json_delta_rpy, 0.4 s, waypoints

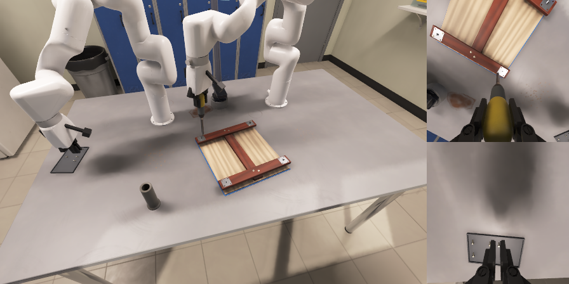R 284 -676 91, -7 1 -100, 98 -17 -7, 7. L 278 -145 233, -1 -1 -100, 67 -74 0, 34. Camera 940 -231 658, -69 14 -71, 22 98 -2

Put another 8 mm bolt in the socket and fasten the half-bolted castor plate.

{"right": {"position": {"x": -53.4, "y": -127.0, "z": -27.2}, "rotation": {"roll": -14.7, "pitch": -1.2, "yaw": -4.3}, "grip": 0.09}, "left": {"position": {"x": 0.1, "y": -0.1, "z": 0.9}, "grip": 0.00}}
